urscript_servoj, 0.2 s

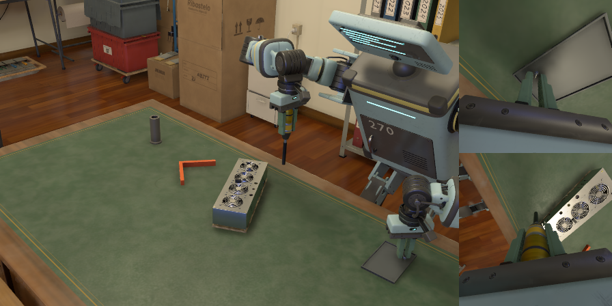R joints 143 42 -88 107 -70 98 -17, 469 -177 253, 0 3 -100, 100 -9 0, 32. L joints 91 52 -65 116 76 -99 -74, 446 248 16, -7 -1 -100, 72 -69 -5, 11. Torso joints 331. Base. Camera 1561 674 918, -62 -62 -48, -72 70 2
servoj([2.4938, 0.7269, -1.5431, 1.8709, -1.2177, 1.7124, -0.3004]) # right
rq_move(180) # right
servoj([1.5813, 0.9012, -1.1397, 2.0174, 1.3300, -1.7296, -1.2989]) # left
rq_move(228) # left
set_torso([0.331])
set_base([0.000, 0.000, 0.0000])

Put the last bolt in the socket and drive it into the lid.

servoj([2.4950, 0.7263, -1.5424, 1.8698, -1.2168, 1.7140, -0.3004]) # right
rq_move(254) # right
servoj([1.5636, 0.9226, -1.1425, 2.0842, 1.2673, -1.6971, -1.2610]) # left
